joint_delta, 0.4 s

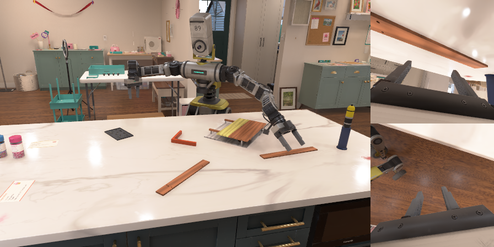R joints 65 67 -50 109 -93 110 -31, 399 -340 112, 0 0 -100, 93 -36 0, 46. L joints 60 59 -51 49 -153 59 62, 543 707 49, 33 70 -63, -90 43 0, 100. Torso joints 273. Base. Camera 1793 777 559, -83 -43 -34, -47 88 2

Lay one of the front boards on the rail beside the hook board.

R503499501499502503500500 L557428432305529382459500 T498 B500500500
